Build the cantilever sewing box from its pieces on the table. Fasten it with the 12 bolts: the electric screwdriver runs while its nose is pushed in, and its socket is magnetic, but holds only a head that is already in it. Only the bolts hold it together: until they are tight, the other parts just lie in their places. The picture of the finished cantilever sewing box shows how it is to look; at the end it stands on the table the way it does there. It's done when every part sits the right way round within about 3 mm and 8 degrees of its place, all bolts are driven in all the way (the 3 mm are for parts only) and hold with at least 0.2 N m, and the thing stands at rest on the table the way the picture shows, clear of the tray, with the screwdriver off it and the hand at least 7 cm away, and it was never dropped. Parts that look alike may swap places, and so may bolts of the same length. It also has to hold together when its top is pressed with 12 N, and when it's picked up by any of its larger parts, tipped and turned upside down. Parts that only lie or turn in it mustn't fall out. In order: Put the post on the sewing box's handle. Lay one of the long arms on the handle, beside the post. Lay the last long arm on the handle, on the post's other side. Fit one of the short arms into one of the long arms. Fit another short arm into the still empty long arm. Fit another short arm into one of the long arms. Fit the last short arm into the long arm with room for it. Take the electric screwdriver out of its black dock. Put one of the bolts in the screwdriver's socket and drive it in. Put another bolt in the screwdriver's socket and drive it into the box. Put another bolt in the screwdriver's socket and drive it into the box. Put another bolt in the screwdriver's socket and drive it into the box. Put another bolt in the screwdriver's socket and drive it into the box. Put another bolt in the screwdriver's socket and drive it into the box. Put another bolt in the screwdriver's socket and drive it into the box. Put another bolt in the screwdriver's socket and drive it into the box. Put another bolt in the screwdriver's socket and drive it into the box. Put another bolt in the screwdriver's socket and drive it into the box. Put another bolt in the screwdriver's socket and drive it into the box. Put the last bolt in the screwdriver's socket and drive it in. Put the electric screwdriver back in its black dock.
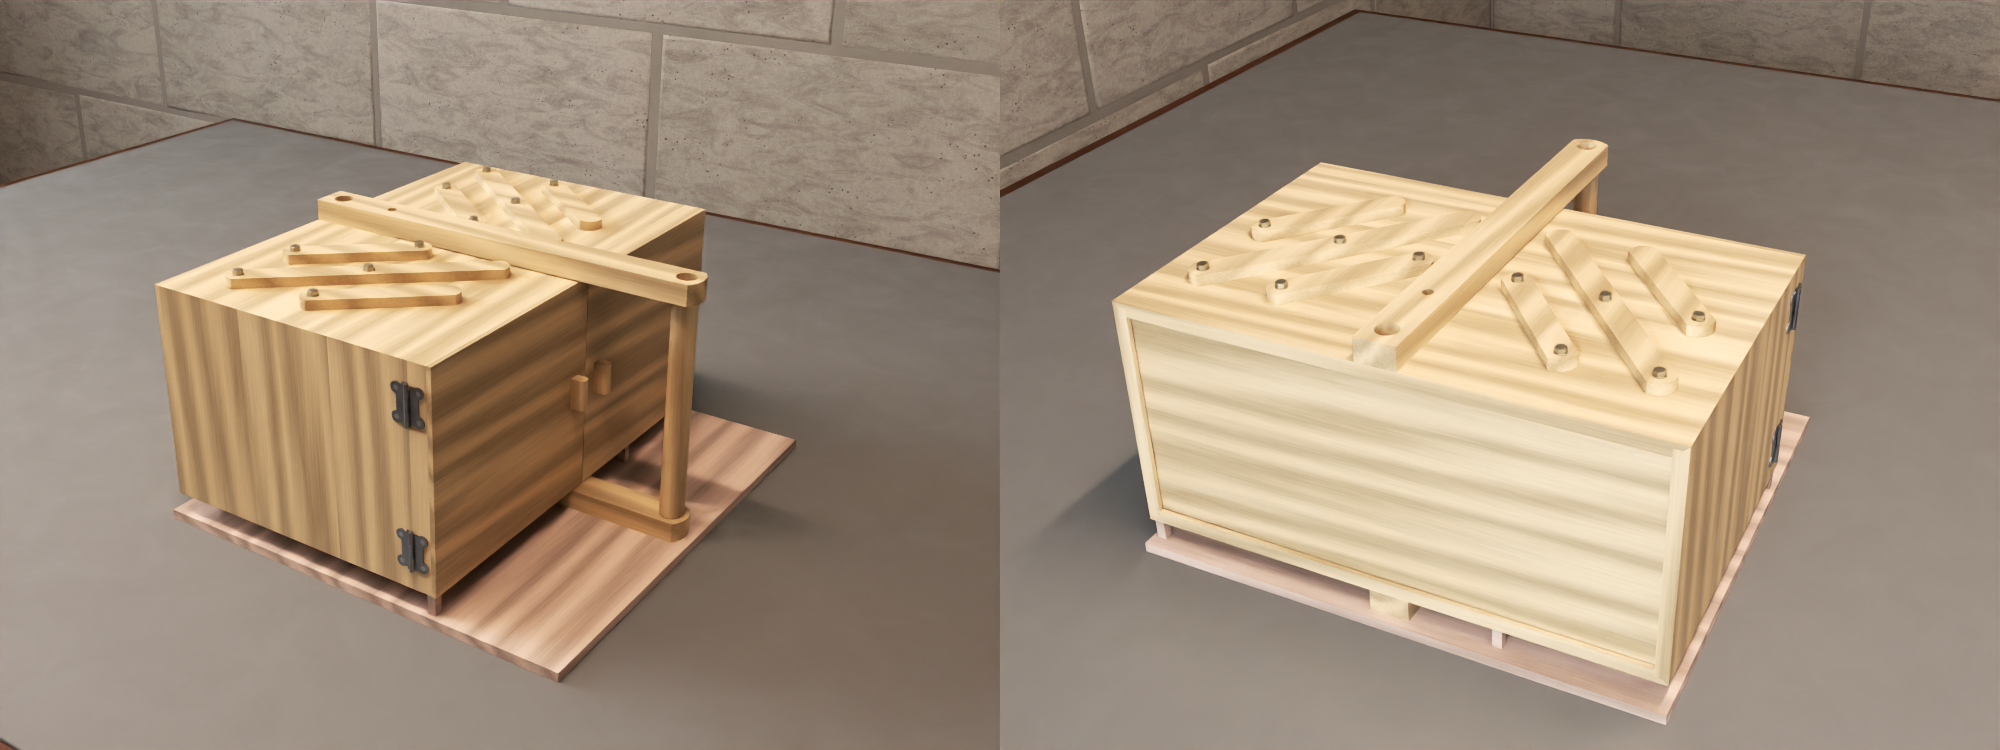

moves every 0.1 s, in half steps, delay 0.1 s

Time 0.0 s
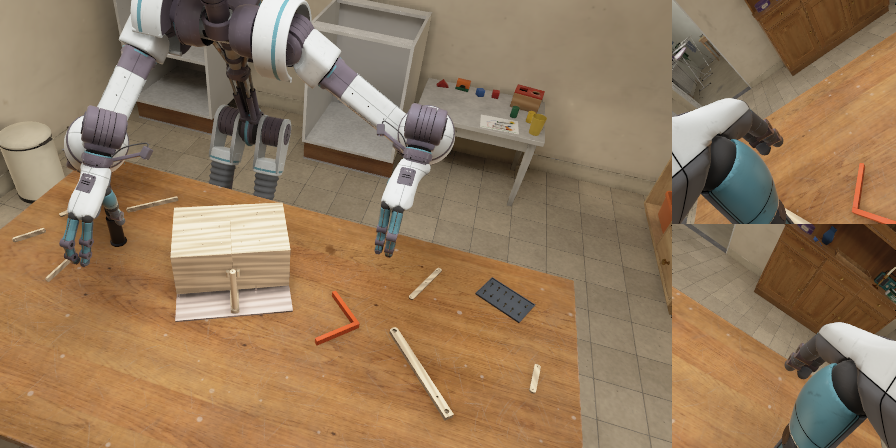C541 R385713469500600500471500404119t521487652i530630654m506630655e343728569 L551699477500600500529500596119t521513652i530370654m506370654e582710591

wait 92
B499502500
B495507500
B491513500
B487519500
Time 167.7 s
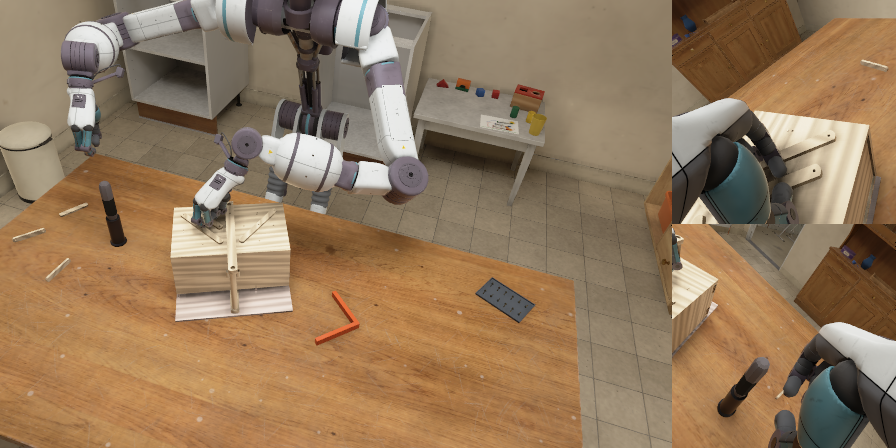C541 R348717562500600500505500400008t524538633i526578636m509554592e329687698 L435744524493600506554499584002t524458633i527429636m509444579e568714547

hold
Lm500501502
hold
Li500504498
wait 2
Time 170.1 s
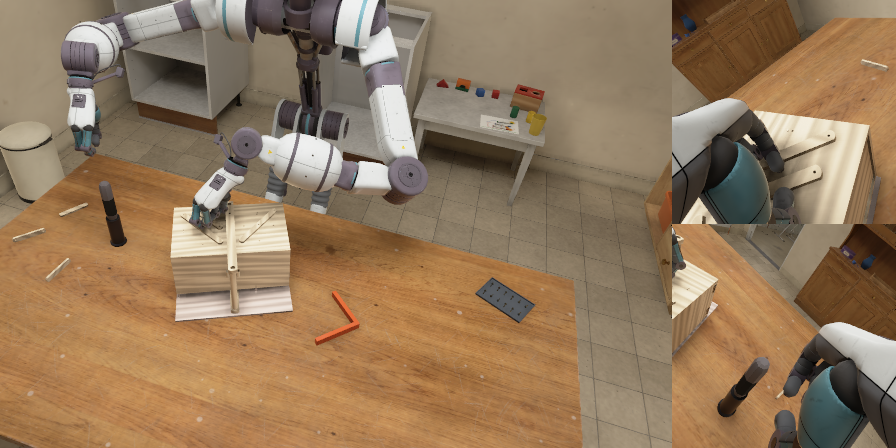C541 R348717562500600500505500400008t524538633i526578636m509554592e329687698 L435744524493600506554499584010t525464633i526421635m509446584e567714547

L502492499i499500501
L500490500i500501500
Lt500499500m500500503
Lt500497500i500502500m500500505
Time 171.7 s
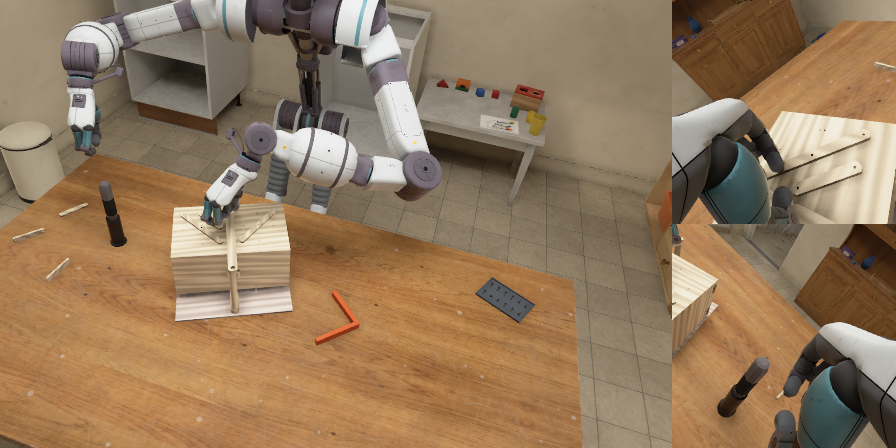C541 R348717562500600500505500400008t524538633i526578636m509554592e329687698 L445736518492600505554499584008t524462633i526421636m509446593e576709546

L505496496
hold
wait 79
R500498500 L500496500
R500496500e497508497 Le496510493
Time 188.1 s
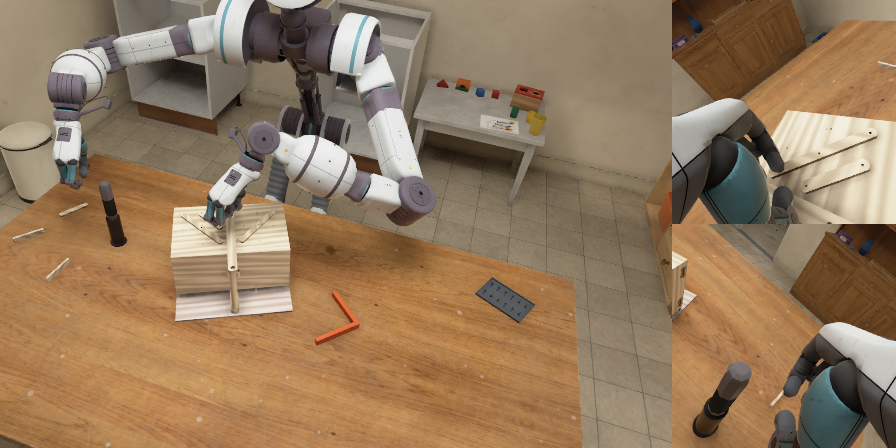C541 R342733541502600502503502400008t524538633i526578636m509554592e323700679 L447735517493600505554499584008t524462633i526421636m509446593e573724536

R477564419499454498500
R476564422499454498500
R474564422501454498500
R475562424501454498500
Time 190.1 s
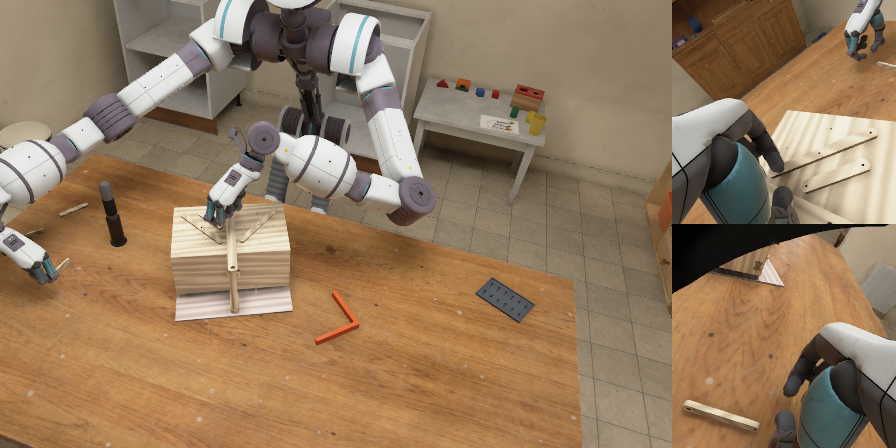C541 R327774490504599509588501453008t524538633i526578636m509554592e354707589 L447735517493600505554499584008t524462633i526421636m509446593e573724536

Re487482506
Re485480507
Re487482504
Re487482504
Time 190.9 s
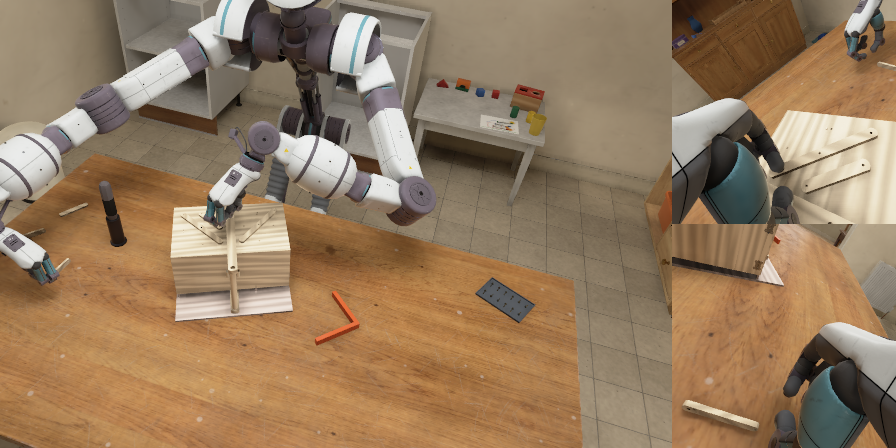C541 R327774490503599510588502453008t524538633i526578636m509554592e349700590 L447735517493600505554499584008t524462633i526421636m509446593e573724536

Re492480500
Re494478500
Re493480498
Re495480497
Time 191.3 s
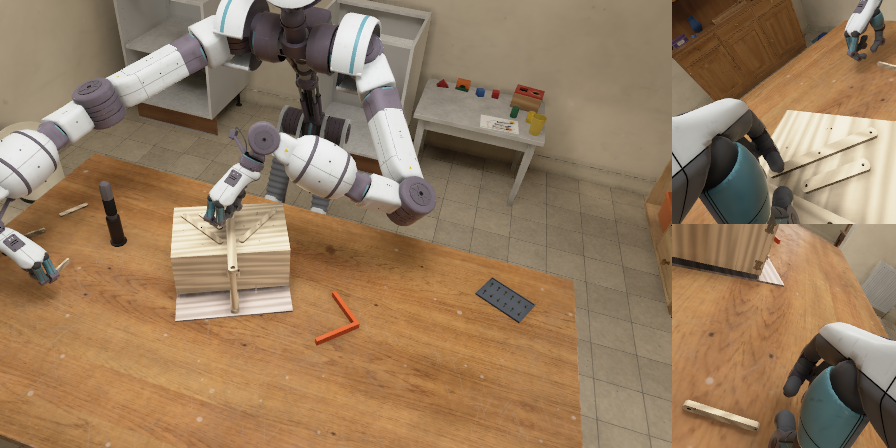C541 R327774490503599510588501453008t524538633i526578636m509554592e348696590 L447735517493600506554499584008t524462633i526421636m509446593e573724536

hold
hold
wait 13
R499500502t500499500i500501500
R498504520496494501500t500495500i499505500
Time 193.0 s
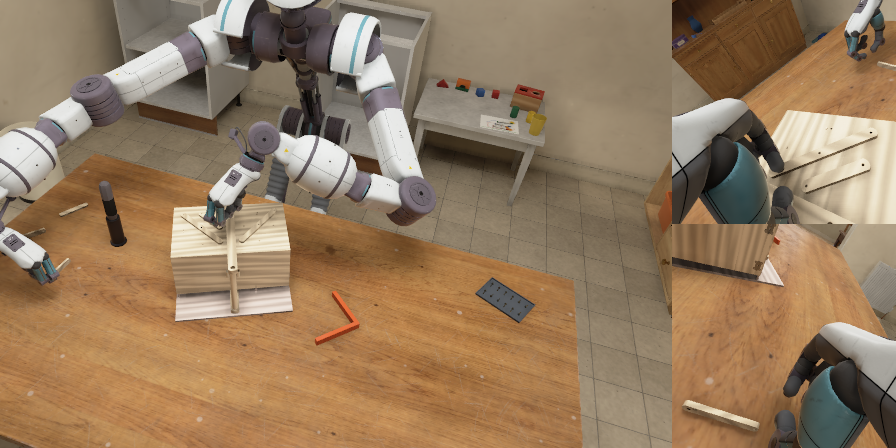C541 R327774490504599509588501453008t524538633i526578636m509554592e347693590 L447735517493600506554499584008t524462633i526421636m509446593e573724536

R498506540492488502500t500492500i499508499
R496512568490484503500t500490500i498510499
R496516583489480504500t500490502i499509500e434500604
R496522570490484503500t500494500
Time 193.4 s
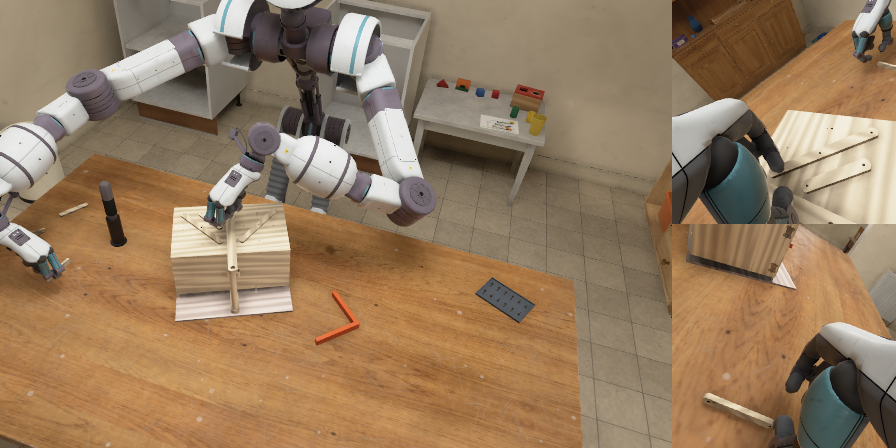C541 R327775497501600505591501459019t524531633i525586635m509554592e339694601 L447735517493600506554499584008t524462633i526421636m509446593e573724536

R498526542494490500500
R501534516498494499500
R499536504
R497530503
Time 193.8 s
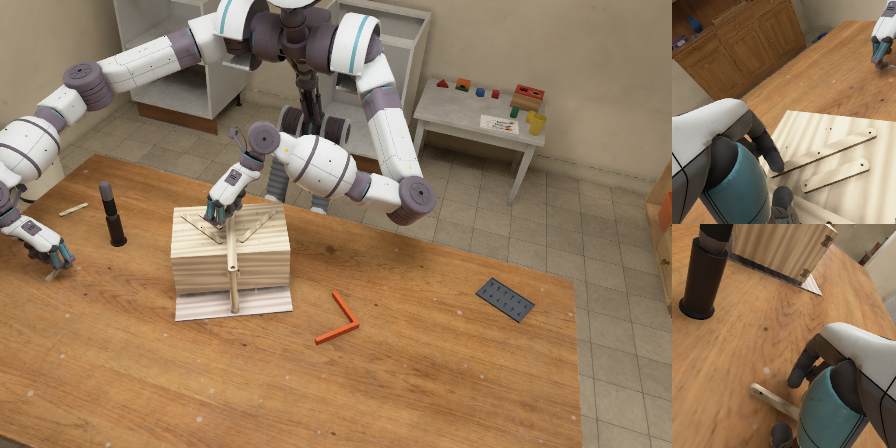C541 R326780507499600500594501467028t524525633i525592635m509554592e333695613 L447735517493600505554499584008t524462633i526421636m509446593e573724536

R491518505
R487506506
R489502505
R489500504
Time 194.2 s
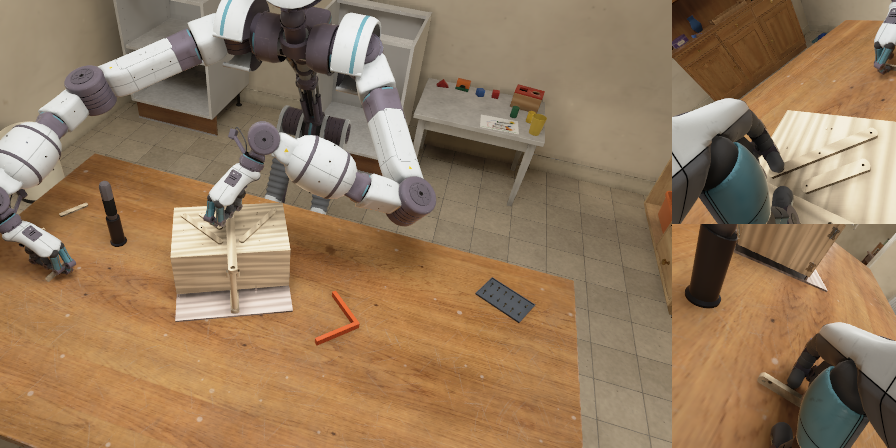C541 R325785508500600500595500467028t524525633i525592635m509554592e334698611 L447735517493600505554499584008t524462633i526421636m509446593e573724536

R489500504
R490498503
R492498502
R496496501
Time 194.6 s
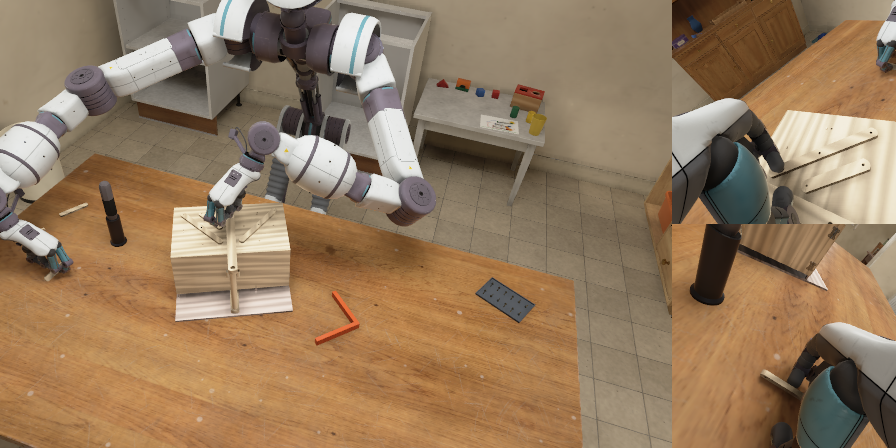C541 R322785509500600500594500467028t524525633i525592635m509554592e334698611 L447735517493600506554499584008t524462633i526421636m509446593e573724536

R500494500
R501486496
R498480488502502499500t500502500i500498500
R495474470506506498500t500505500i500494500
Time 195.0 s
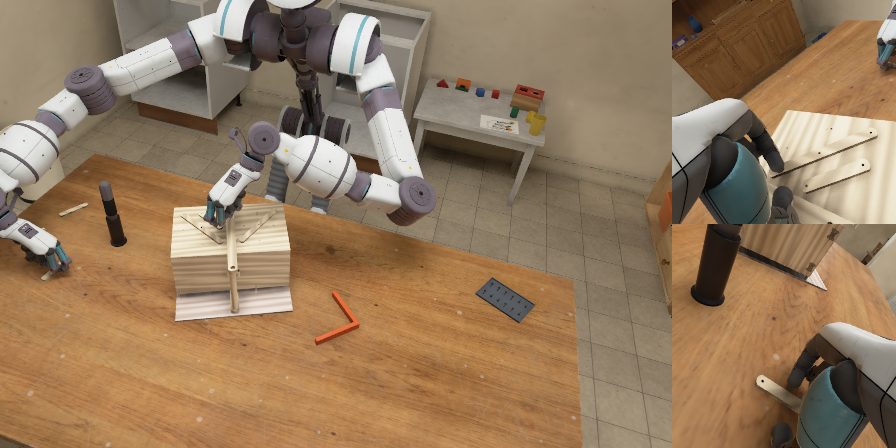C541 R322783509500600500594501467028t524525633i525592635m509554592e334697611 L447735517493600506554499584008t524462633i526421636m509446593e573724536

R492474454508508498500t500509500i501491500
R493474442510510497500t500511500i501490500
R490478440510510497500i501495500
R492482446508510500500t500499500i500499500
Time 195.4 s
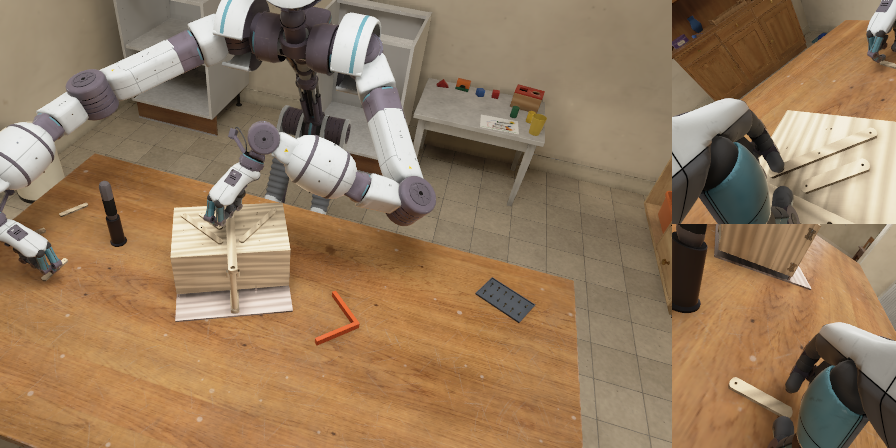C541 R320778501502600505593500462015t524533633i526583636m509554592e340696599 L447735517493600505554499584008t524462633i526421636m509446593e573724536

R495486462506508500500t500496499i500498499m500500499
R499490482t501499499i501494498m500500496
R502494493t501504498i502492497
Rt501505498i501493498m500500496e505496494
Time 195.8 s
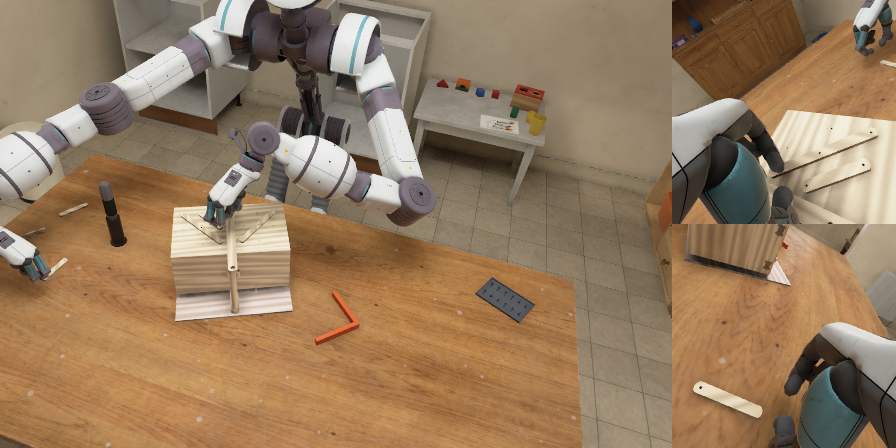C541 R320774493505600508590499457013t524533633i526579635m509554591e357693579 L447735517493600506554499584008t524462633i526421636m509446593e573724536

Rt500505499m500500496
Rt500499502i499505503m500500499
Rt499500502i499506503m500500506
Ri499505502
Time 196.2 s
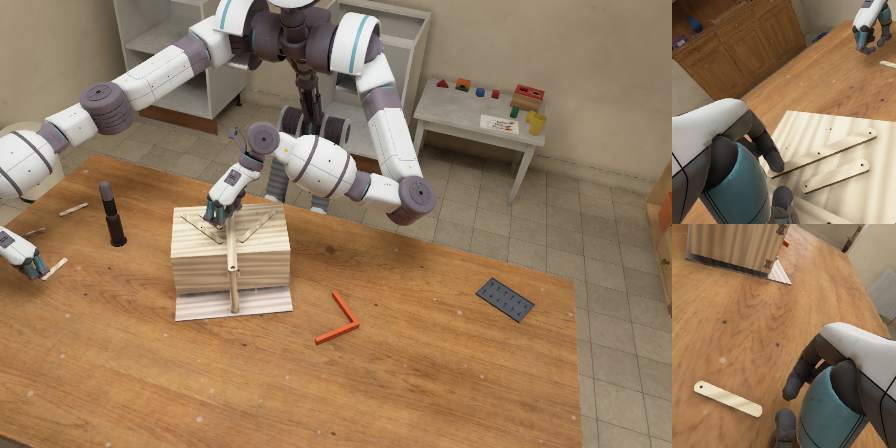C541 R319774493503600509590501457005t525538632i527573633m509554586e358693578 L447735517493600505554499584008t524462633i526421636m509446593e573724536

hold
hold
hold
hold
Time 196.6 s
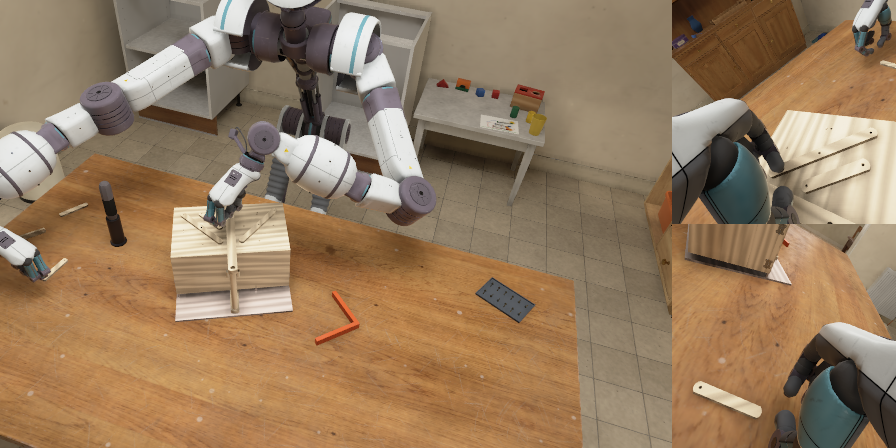C541 R320774493503600509591501457008t524538633i526578635m509554593e358693578 L447735517493600506554499584008t524462633i526421636m509446593e573724536

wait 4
Re492502507
R502504506
R505510517499502498500
R511516534499502496500
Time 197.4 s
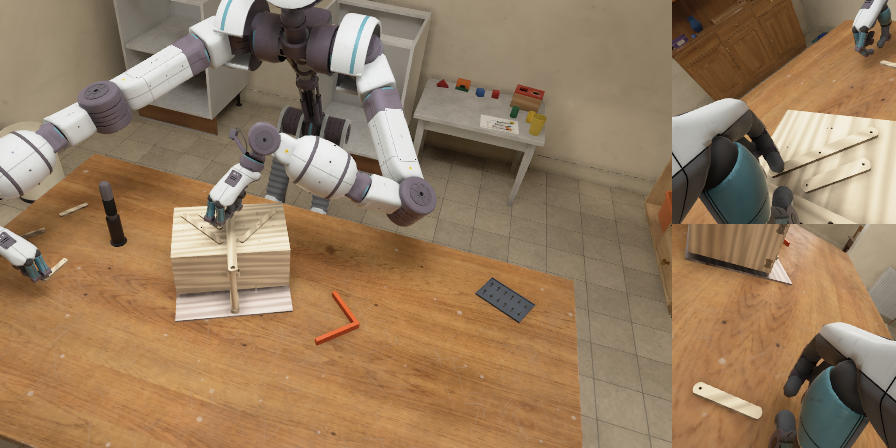C541 R320775493503600509591501457008t524538633i526578635m509554593e355693581 L447735517493600506554499584008t524462633i526421636m509446593e573724536

R518522547496502493500
R519524549496502493500
R517524543496504493500
R513524529
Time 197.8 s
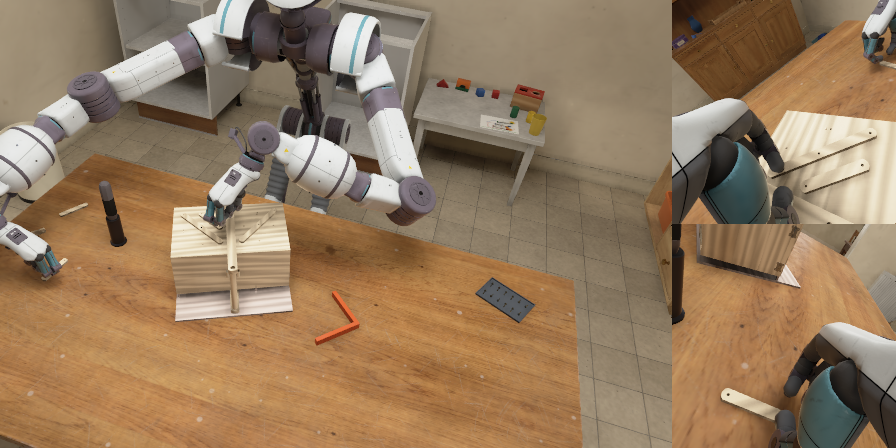C541 R323779502506600507590498456008t524538633i526578635m509554593e340696600 L447735517493600505554499584008t524462633i526421636m509446593e573724536

R508524519499502496500e491508519
R502522508
R501516502
R501514502
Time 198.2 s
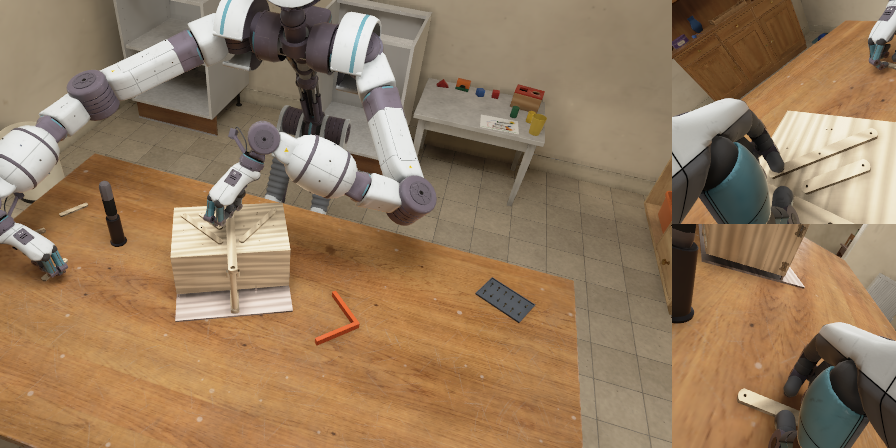C541 R325784505508599506589495455008t524538633i526578635m509554593e338698606 L447735517493600506554499584008t524462633i526421636m509446593e573723536

R500506500
hold
R500502500
hold
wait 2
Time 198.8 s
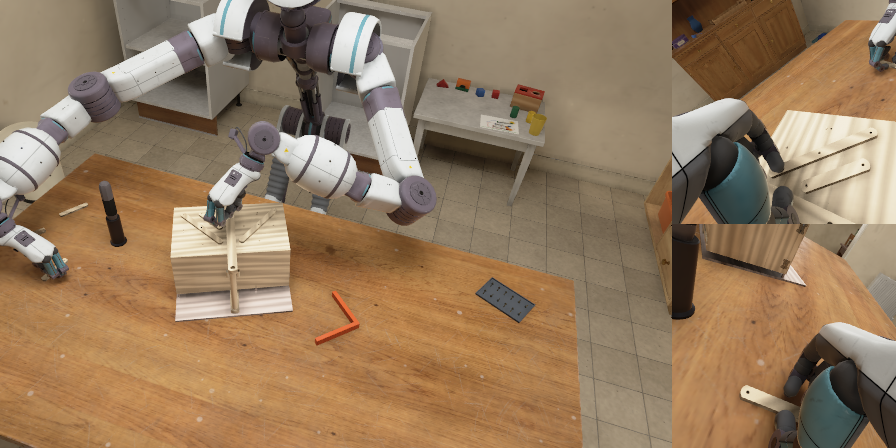C541 R325785505509599506589495455008t524538633i526578635m509554593e338699605 L447735517493600506554499584008t524462633i526421636m509446593e573723536

Rt500505500i500496500
Rt500506500i501495500
Ri501495500
Rt500503500i500496500
Rt500498500i500499500
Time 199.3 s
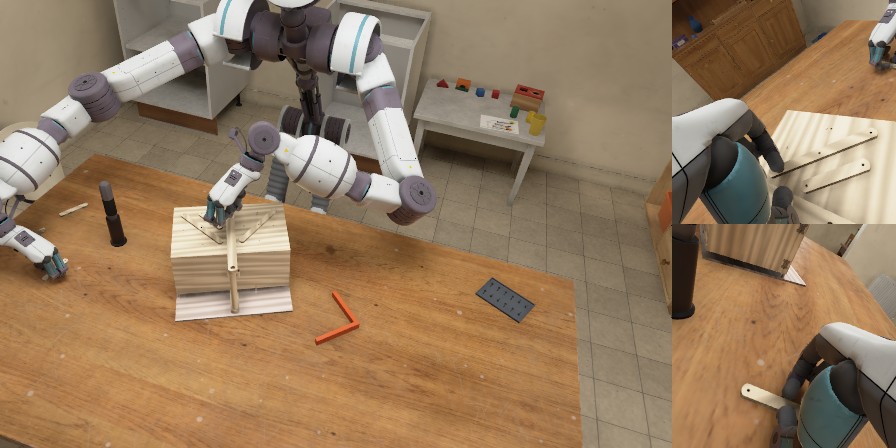C541 R325785505508599506589495455000t524543633i527574636m509554593e338699605 L447735517493600505554499584008t524462633i526421636m509446593e573723536

Rt500501498i500497498m500500498
R500502500t501503497i501496497m500499496
Rt501505498i501494498
R500500500t501506498m500500496
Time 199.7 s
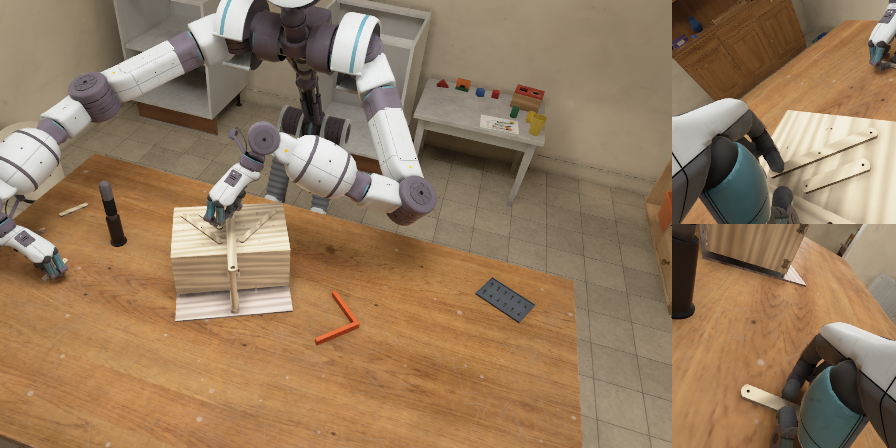C541 R325785505508599506589495455001t524542632i527573635m509554590e338699605 L447735517493600506554499584008t524462633i526421636m509446593e573723536

R500496500m500500496
R500492500m500500496
R500484500i501495497m500500496
R500474500m500500496
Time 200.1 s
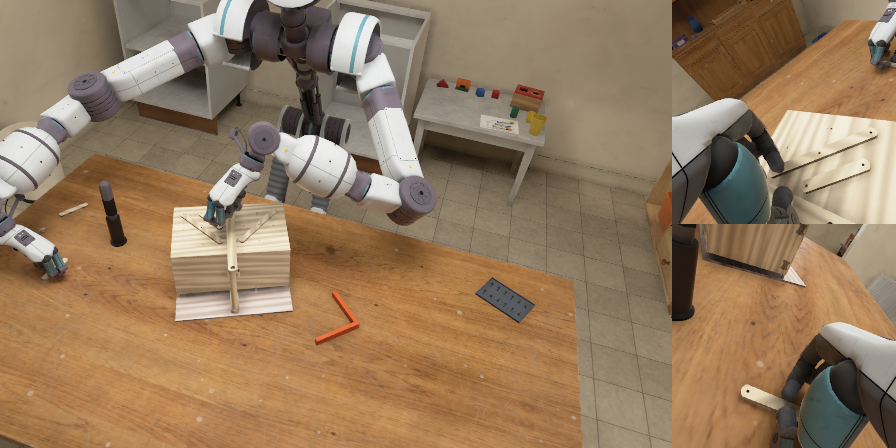C541 R325784505508599506589495455000t524542633i527572636m509553585e338699605 L447735517493600506554499584008t524462633i526421636m509446593e573723536

R502462499m500500496
R501460498m500500496
R499468498m500501497
R498480501
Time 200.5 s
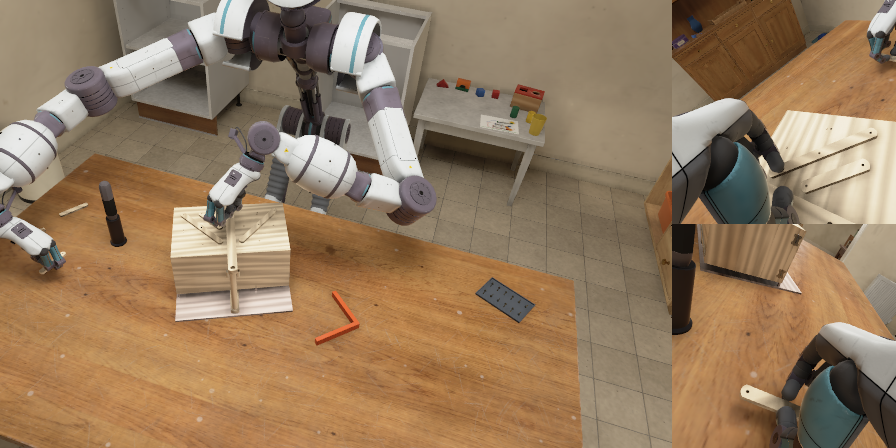C541 R325777505508599506589495455000t524542633i527572636m509554580e336696608 L447735517493600505554499584008t524462633i526421636m509446593e573723536

Rm500502499
hold
hold
hold
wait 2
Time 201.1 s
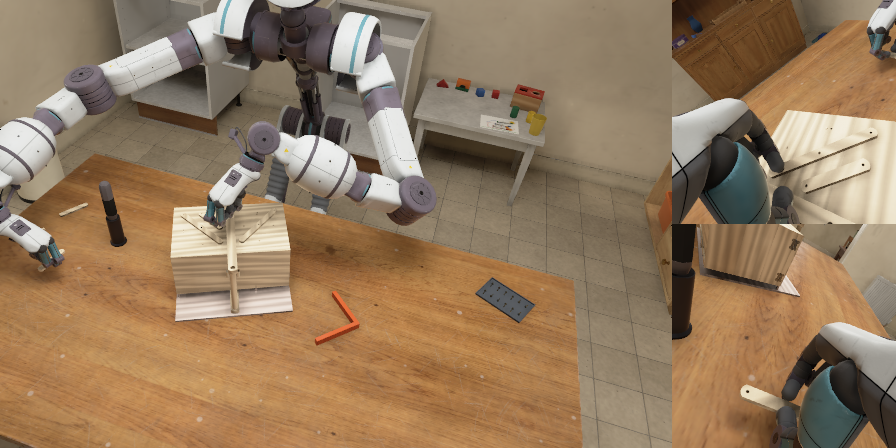C541 R325775505509599506589495455001t524542633i527572636m509556579e335695608 L447735517493600505554499584008t524462633i526421636m509446593e573723536

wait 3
R504492499
R508480500e488484510
R517460501 L502496499
R528442502 L502490499
R536422502500502500500 L508480498
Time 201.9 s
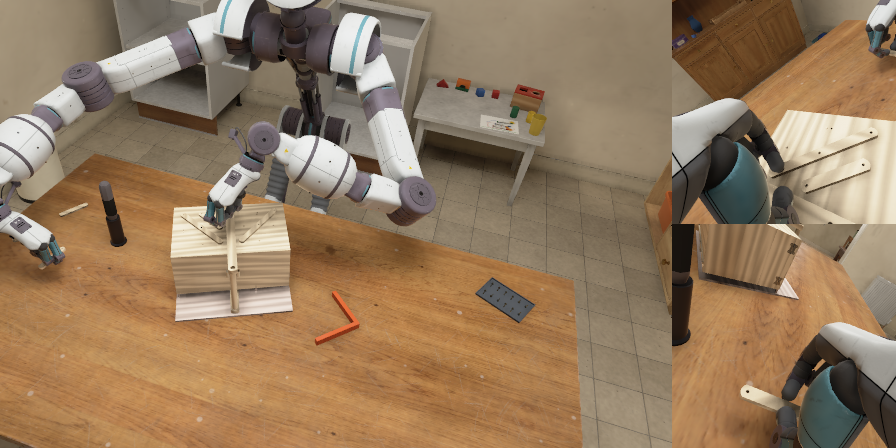C541 R327772505508599507589496455001t524542633i527572636m509556579e333693610 L447735517493600506554499584008t524462633i526421636m509446593e573724536

R545412503 L516476497
R551408503500502500500e476458532 L533472492
R557410503502502499500 L551472489
R564414503 L573478486499502498500
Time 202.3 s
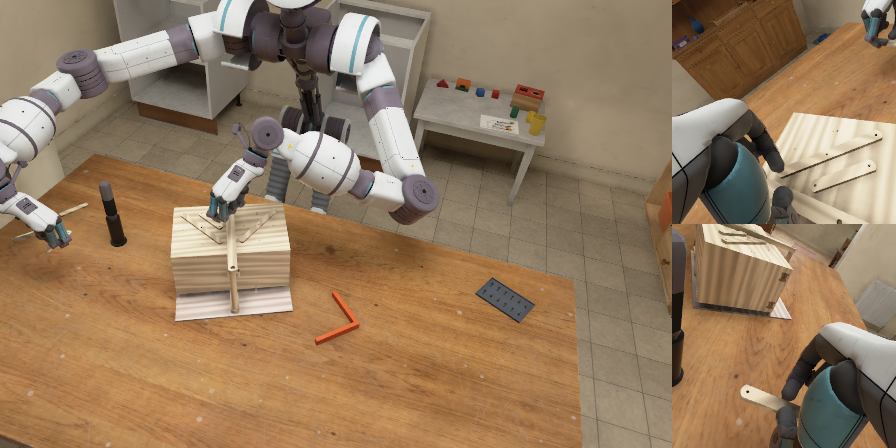C541 R336754505507600506589496454001t524542633i527572636m509556579e328686618 L450730516493600505554499584008t524462633i526421636m509446593e576721536

R569420506502502499500 L591484483
R577426506e487470519 L600488480499502498500e603464535
R583436506499502498500 L605488480499502498500
R592446505499504498500 L605488482499502496500
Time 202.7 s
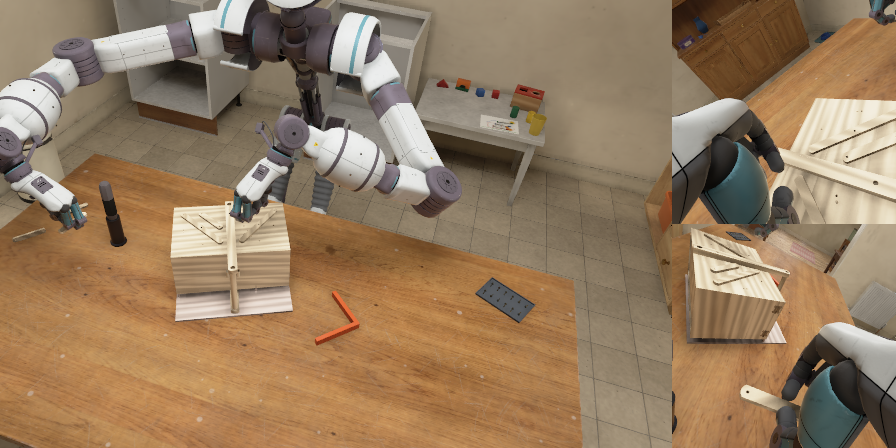C541 R350738506507600507588497453001t524542633i527572636m509556579e325679622 L468726513494600505555500584008t524462633i526421636m509446593e593716541

R596456506e495482506 L605488487499502496500
R599464509502502499500 L603490487499502498500
R602472511502502499500 L606490484499502498500
R604482510 L605490482499502498500
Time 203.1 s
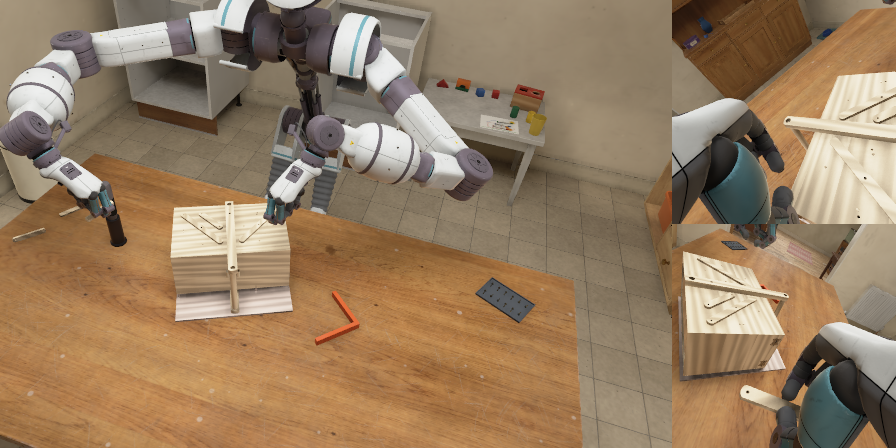C541 R369728508507600507587498451001t524542633i527572636m509556579e324675623 L489724509495600503556500583008t524462633i526421636m509446593e614706552

R604488510500502500500e505494488 L604488483499502498500e591424572
R605496508 L602488483499502498500
R608498505499502498500e509496474 L606488484499502498500
R611504506501502498500 L608488484499502498500
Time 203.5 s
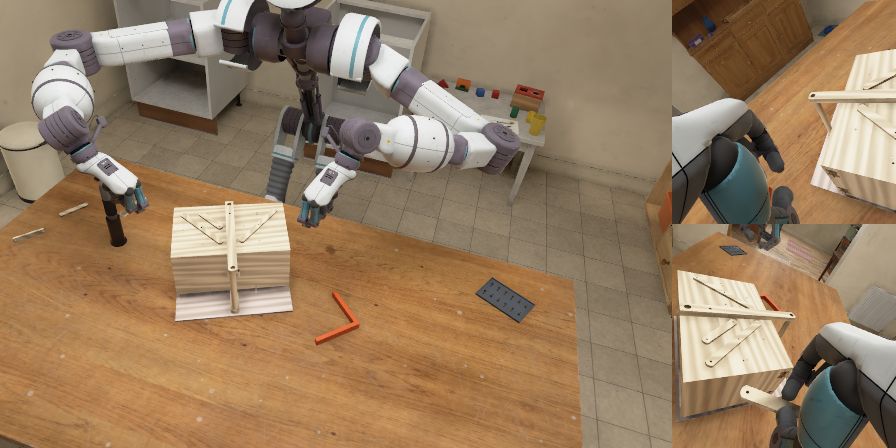C541 R391725510506600507586499449001t524542633i527572636m509556579e325674621 L511721506497600503557500582008t524462633i526421636m509446593e633692567

R611504506502504499500 L608488484499502498500
R611502508e518496463 L606488484498502499500
R609504508500502500500 L604490485498502499500
R609504508498502501500 L597490483
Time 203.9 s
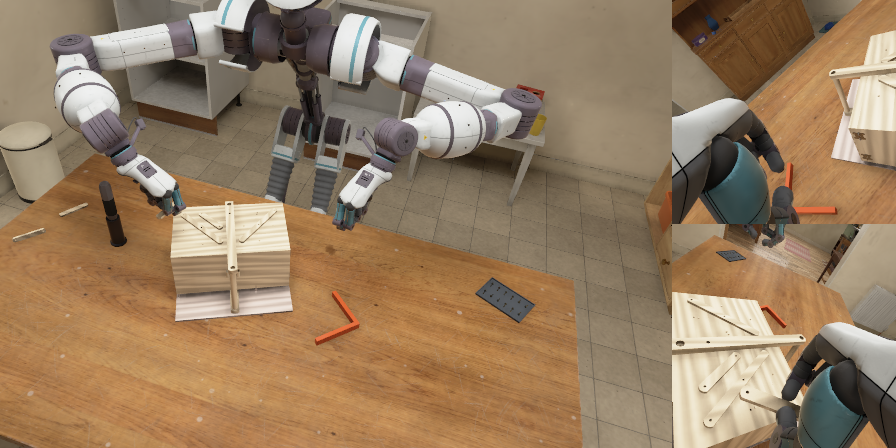C541 R414726511506599508585499448001t524542633i527572635m509556579e328674613 L533719503499600501559500581008t524462633i526421636m509446593e647671585

R609510508500502500500e525500451 L585494484499502498500
R608510505500502500500 L565494486
R606516505500504500500 L543494491
R606520505e537504445 L524496495
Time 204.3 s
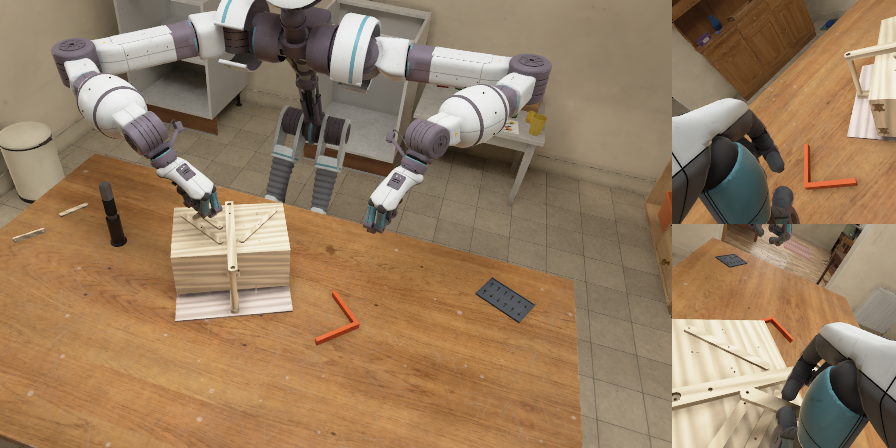C541 R436727513505599509584500446001t524542633i527572635m509556579e333673603 L551718500500600500560500580008t524462633i526421636m509446593e651653597

R604524506500502500500
R604524506500504500500
R602526506e547510442
R588528507
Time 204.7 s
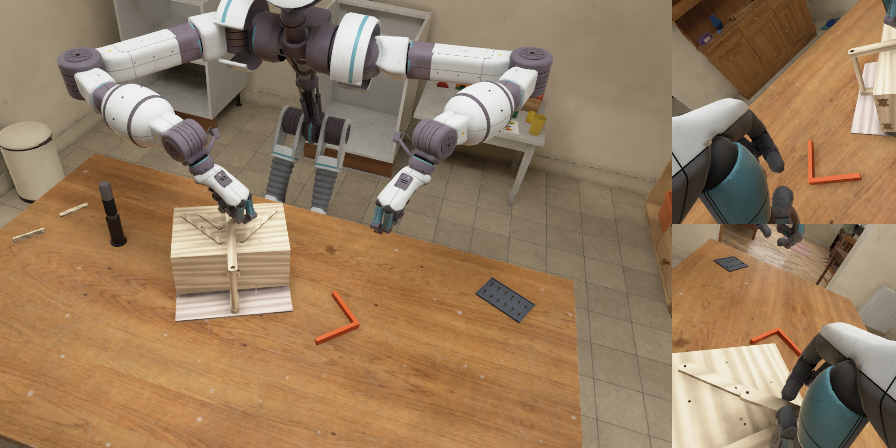C541 R458732514505599509583501444001t524542633i527572635m509556579e342675590 L554717499500600500560500580008t524462633i526421636m509446593e651650599

R571530507498502501500
R548532506 L500498500
R528530504500502500500
R511524501
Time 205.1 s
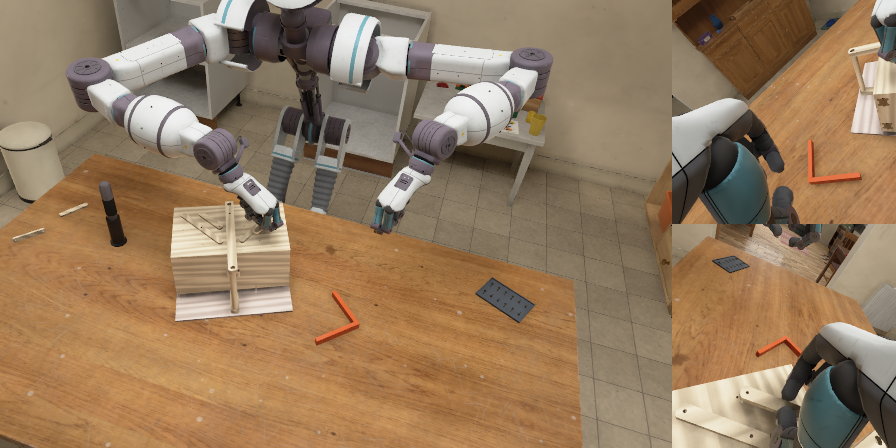C541 R473738515504600509582501443001t524542633i527572635m509556579e350677581 L554717499500600500560500580008t524462633i526421636m509446593e651650599

R502518501
hold
hold
R500500500
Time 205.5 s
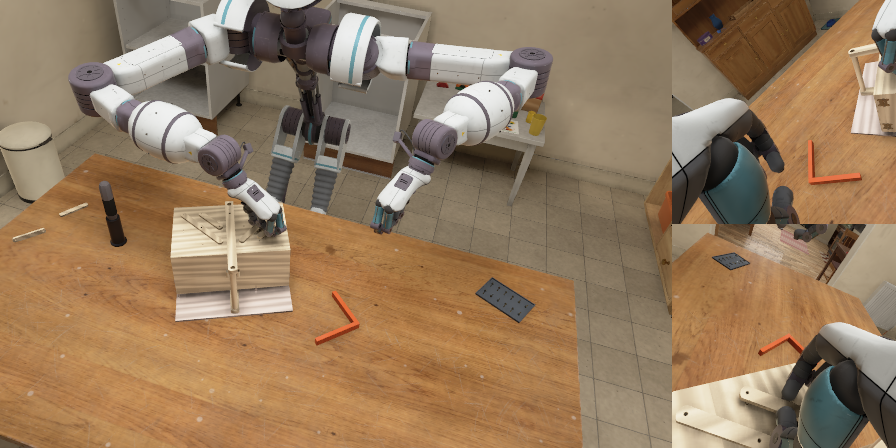C541 R475742515505599509582501443001t524542633i527572635m509556579e351680581 L554717499500600500560500580008t524462633i526421636m509446593e651650599

hold
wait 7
R500502500500502500500
R501506502e498496501
R501510502500504500500
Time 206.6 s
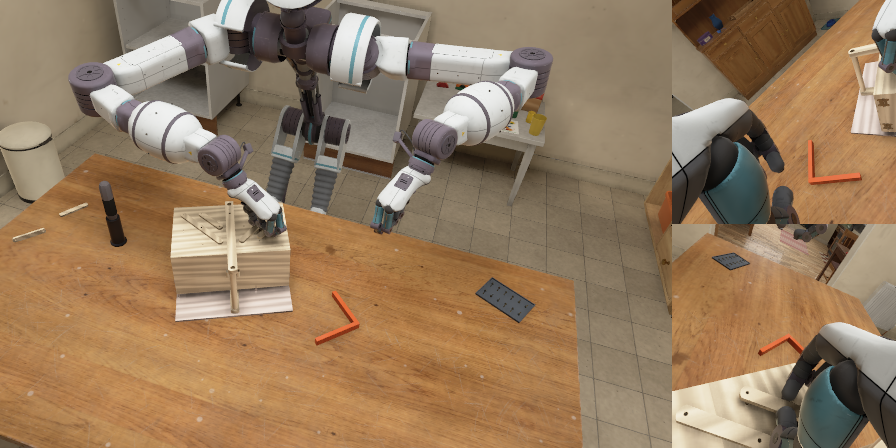C541 R475742515505599509582501442001t524542633i527572635m509556579e351680581 L554717499500600500560500580008t524462633i526421636m509446593e651650599

R499510502500504500500
R499510502
R501508502
R500504500
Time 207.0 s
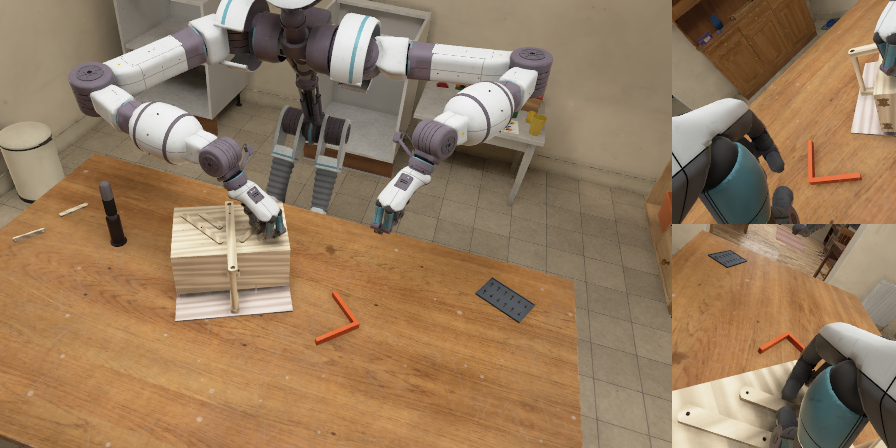C541 R475744516505599509580501440001t524542633i527572635m509556579e351680581 L554717499500600500560500580008t524462633i526421636m509446593e651650599

R500502500
R499502498
hold
R502502499
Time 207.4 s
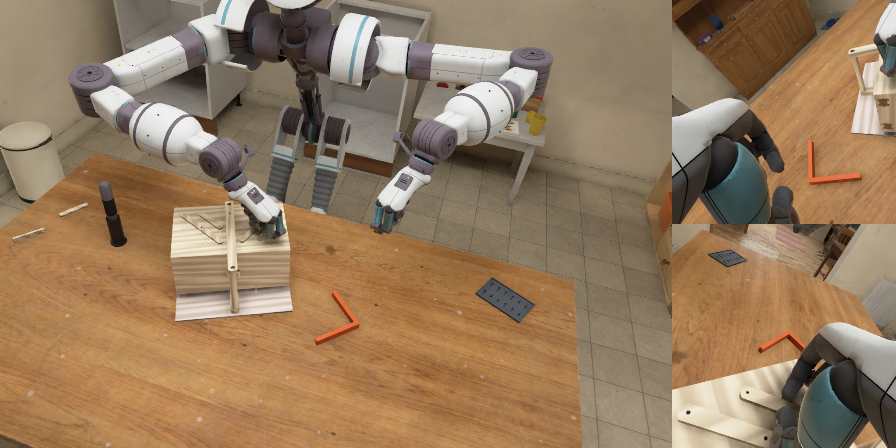C541 R475745516505599509580501440001t524542633i527572635m509556579e351681581 L554717499500600500560500580008t524462633i526421636m509446593e651650599

hold
R499502502
R497502503
R497502503
